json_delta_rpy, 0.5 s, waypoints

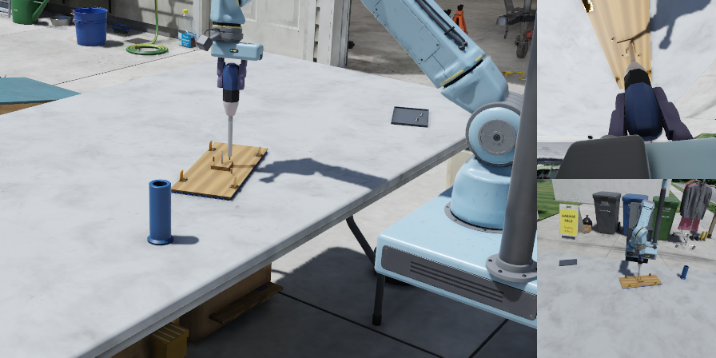R 651 77 198, -7 16 -98, -93 -37 0, 33. Base. Camera -459 1441 680, 54 -75 -37, -80 -60 4

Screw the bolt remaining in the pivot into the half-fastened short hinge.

{"arm": {"position": {"x": -28.7, "y": 30.7, "z": 34.0}, "rotation": {"roll": 0.1, "pitch": -0.1, "yaw": -10.6}, "grip": 0.32}}
